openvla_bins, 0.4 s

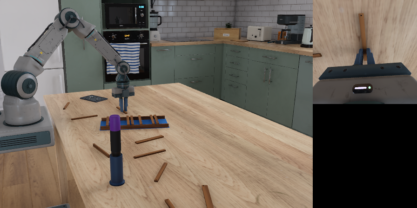R -174 28 1765, 0 96 27, 89 -12 44, 11. Base. Camera 513, 0 -96 -27

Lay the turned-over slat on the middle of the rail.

129 120 125 128 128 128 22 128 128 128
